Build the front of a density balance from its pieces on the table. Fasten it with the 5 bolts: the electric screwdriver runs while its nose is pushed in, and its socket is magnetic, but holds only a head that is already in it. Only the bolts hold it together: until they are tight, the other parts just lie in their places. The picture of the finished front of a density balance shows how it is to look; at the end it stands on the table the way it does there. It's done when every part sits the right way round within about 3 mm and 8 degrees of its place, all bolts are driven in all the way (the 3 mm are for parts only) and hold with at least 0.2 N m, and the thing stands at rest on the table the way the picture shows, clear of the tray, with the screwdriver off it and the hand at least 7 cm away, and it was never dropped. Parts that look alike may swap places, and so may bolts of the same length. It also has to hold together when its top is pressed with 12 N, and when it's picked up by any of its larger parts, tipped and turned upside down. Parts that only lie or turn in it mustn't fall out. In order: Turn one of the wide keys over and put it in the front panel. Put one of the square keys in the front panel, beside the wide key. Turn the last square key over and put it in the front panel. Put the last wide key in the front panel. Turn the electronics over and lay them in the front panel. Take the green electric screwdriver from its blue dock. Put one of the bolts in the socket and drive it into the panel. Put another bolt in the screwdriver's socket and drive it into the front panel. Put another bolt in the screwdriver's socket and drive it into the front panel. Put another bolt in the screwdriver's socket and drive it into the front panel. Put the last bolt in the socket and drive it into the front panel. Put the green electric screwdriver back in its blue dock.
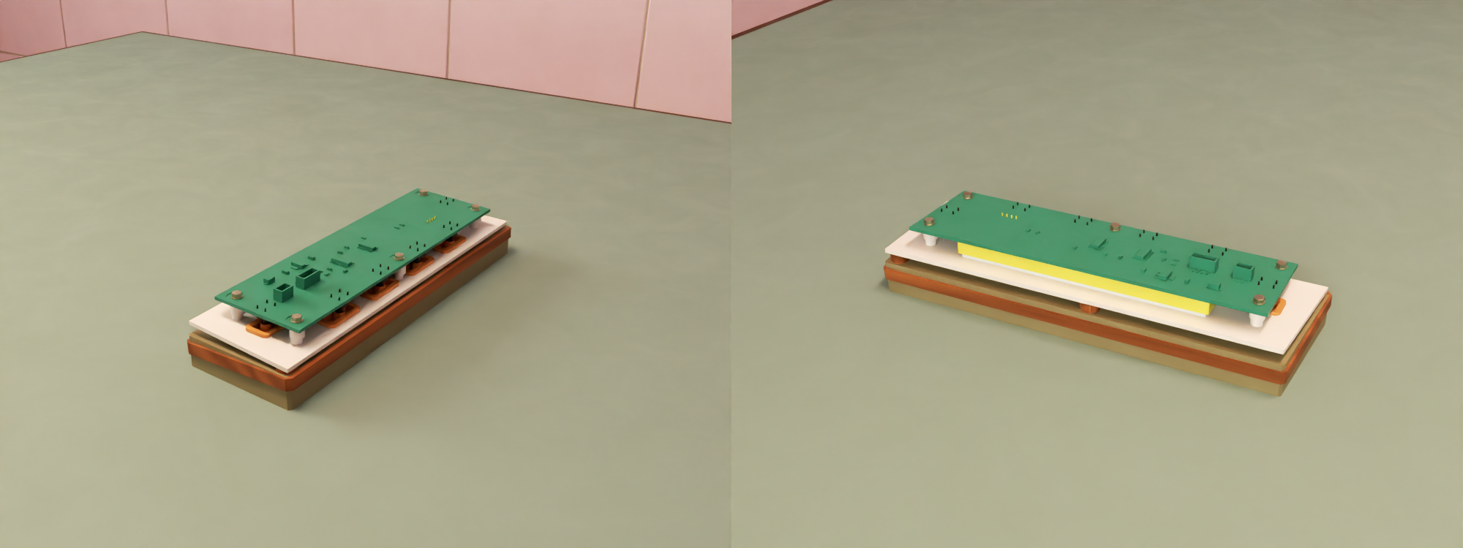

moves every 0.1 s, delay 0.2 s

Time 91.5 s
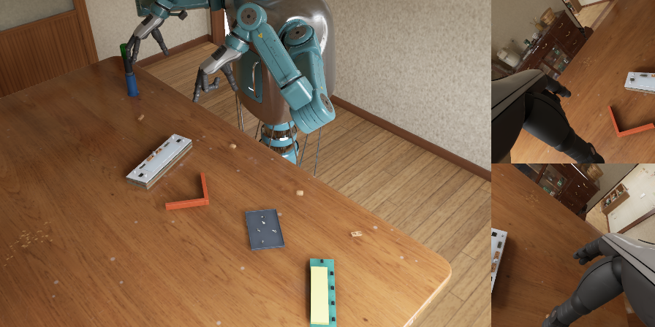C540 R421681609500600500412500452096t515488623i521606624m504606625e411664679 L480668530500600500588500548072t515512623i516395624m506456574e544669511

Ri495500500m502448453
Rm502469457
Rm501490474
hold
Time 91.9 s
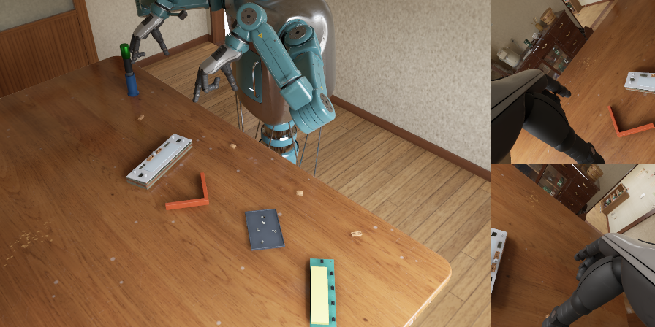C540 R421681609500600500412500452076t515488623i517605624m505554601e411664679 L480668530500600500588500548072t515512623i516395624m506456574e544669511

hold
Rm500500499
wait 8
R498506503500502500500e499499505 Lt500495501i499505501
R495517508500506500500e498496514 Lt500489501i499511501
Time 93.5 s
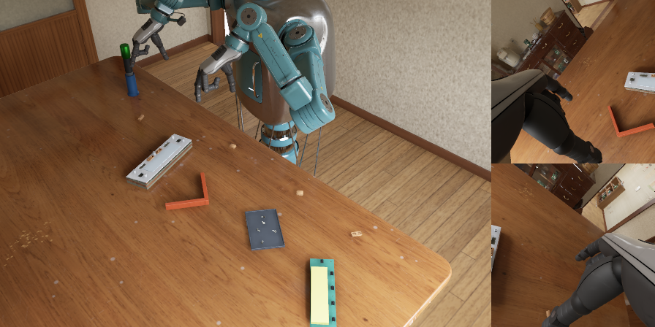C540 R419687612500600500408500460070t515488623i515603624m506544574e411662684 L480668530500600500588500548057t515503624i515405625m506456574e544669511

R487541520500515500500i501489483e500498517 Lt500488484i501510487
R487541520500515500500i501490487 Lt500490488i501510494
R486542520500515500500t500500497i501490492 Lt501489493i501510498
R485543520500516500500t500504493i501490498 Lt501490498i501505500
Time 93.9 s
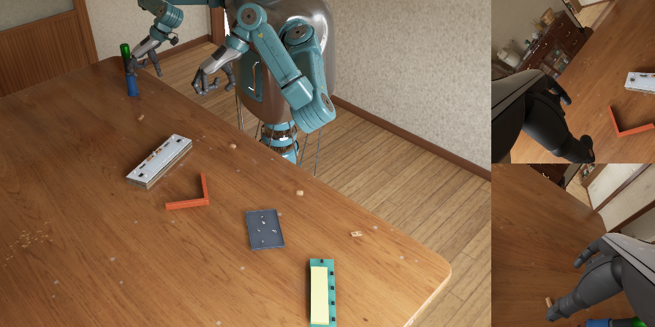C540 R413705620500600500402500481044t515504626i516582615m506544574e410660693 L480668530500600500588500548033t516488613i516422609m506456574e544669511

R486543520500516500500t500510486i501489500e502520510 Lt501494499i501505500
R487543520500515500500t500511484i500495500 Li500501500
R486542519500515500500t500510488i500496500 Lt500499499i501506498m500500498
R486541519500515500500t501509494 Lt501489496i503514494m500500497
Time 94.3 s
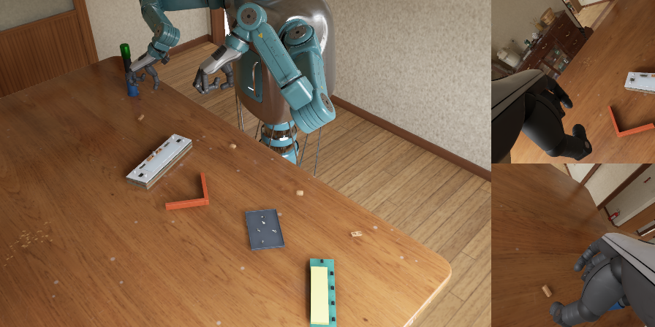C540 R407723629500600500400500504032t516509619i517569608m506544574e411669697 L480668530500600500588500548018t517476607i517431608m506456574e544669511

R488537518500513501500t501510498 Lt502480492i504521489m500500497
R490531515500511501500e503513503 Lt502481493i503516492m500500497
R493521509500508500500t500503499i501494498m500500499 Lt500506503i498489506m500500503
R497510504500504500500t501510496i503487494m500500497 Li497486507m500500502
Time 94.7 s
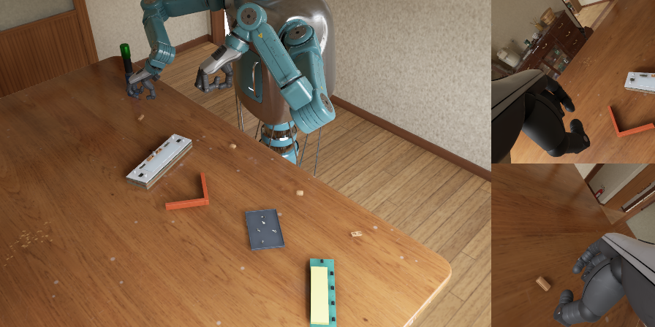C540 R402741637500600500403500525018t516522607i517566608m506544574e413678701 L480668530500600500588500548001t518466603i520445602m506456572e544669511

Rt502518492i504481489m500500497 Li497487506
Rt502515494i502488493m500500497 Lm500500501
Rt500496503i497512506m500500502
Rm500500502
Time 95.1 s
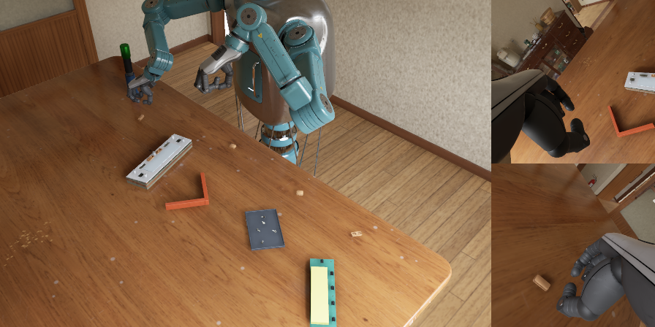C540 R400746639500600500405500532000t517533603i520553602m506544572e413680701 L480668530500600500588500548010t518471606i518436607m506456573e544670511

hold
Rt500496502i499505501m500500502
hold
Rm500500501
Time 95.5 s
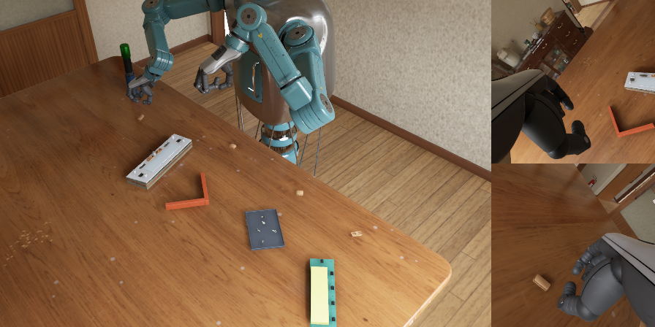C540 R400746639500600500405500532008t517531606i518564608m506544573e413680701 L480668530500600500588500548012t518472606i517434608m506456574e544670511

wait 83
R498508494
R496517486500501500500
R496522483
R496523485500501500500
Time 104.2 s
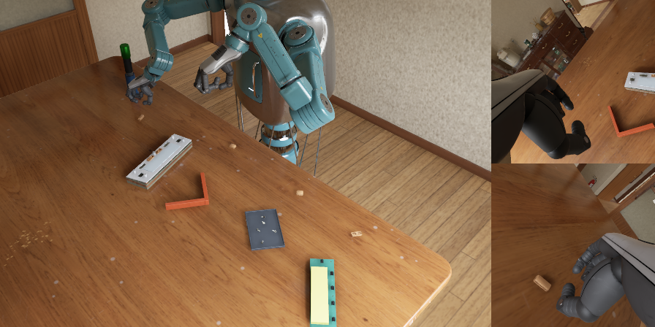C540 R399747638500600500405500532010t518529606i517565608m506543574e413681700 L481668531500600500588500548012t518472606i517434608m506456574e544670511

R498519491
R499514496
R499508499
R500506500
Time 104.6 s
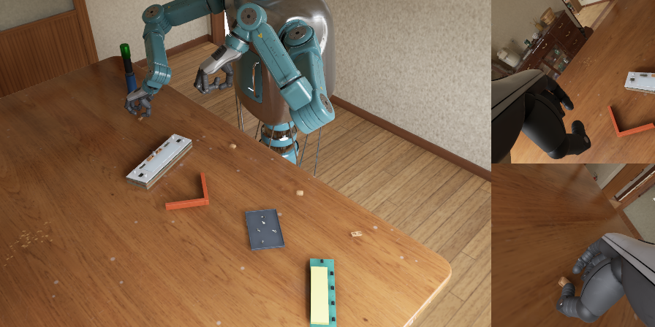C540 R398757632501600501406500534010t518529606i517565608m506543574e415687693 L480668530500600500588500548012t518472606i517434608m506456574e544670511

hold
hold
hold
R500500500
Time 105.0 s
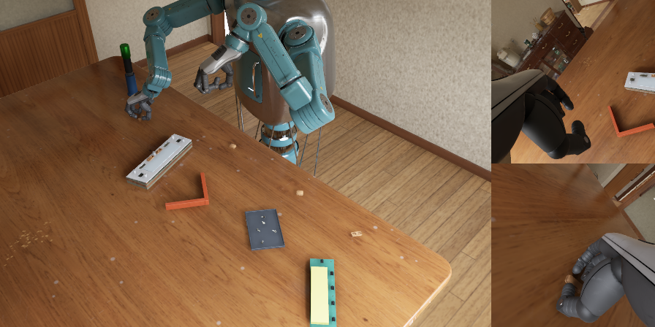C540 R398759632500600500406500534010t518529606i517565608m506543574e415688692 L480668530500600500588500548012t518472606i517434608m506456574e544670511

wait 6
R500501500
R500502500
R500502500
R500502500
hold
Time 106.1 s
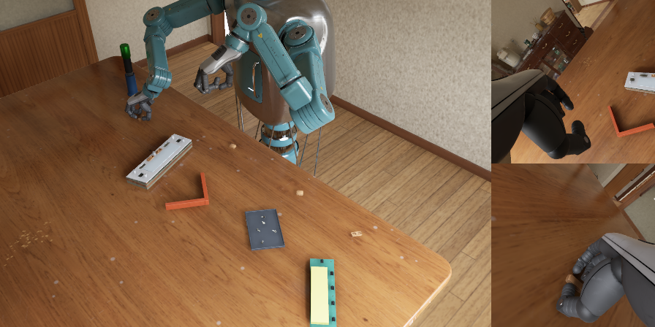C540 R398760632500600500406500534010t518529606i517565607m506543574e415688692 L480668530500600500588500548012t518472606i517434608m506456574e544670511

R500502500
Rt500499500i500500501
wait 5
Re513527508
hold
Ri500500501
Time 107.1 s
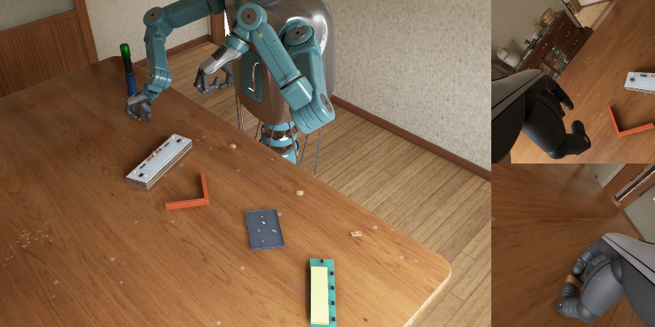C540 R398760631500600500406500533011t518528606i518565608m506543574e415688692 L481668530500600500588500548012t518472606i517434608m506456574e544670511

hold
Rt500501500i500500501
Rt500503499i500498499m500500499
Rt500505499i500496499m500500497
R501501500
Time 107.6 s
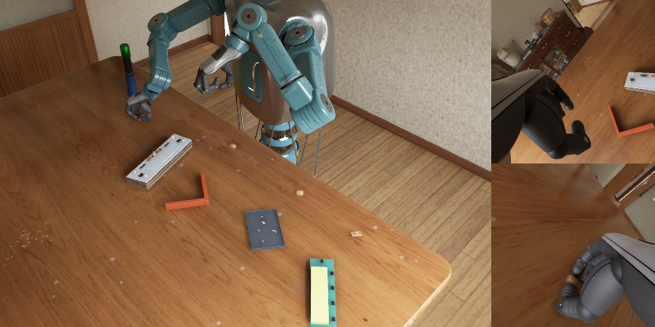C540 R398760632500600500406500534010t518529606i518564607m506543574e418695694 L481668530500600500588500548012t518472606i517434608m506456574e544670511

Rt500503499m500500497
Rt500502499i500498499m500500497
R500501500i500498500m500500497
Rt500502500i500498500m500500497
